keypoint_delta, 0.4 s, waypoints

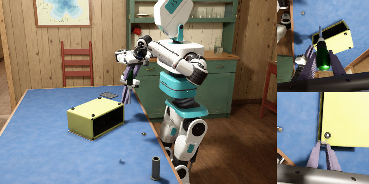R -84 673 1746, -24 96 -11, -76 -12 64, 18. L -47 437 1517, -31 83 45, -83 -1 -56, 38. Base. Camera 829, 0 33 95, 100 -1 0

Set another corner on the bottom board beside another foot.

R500500500511502492490499510 L500499500531500521470500479 B500500500
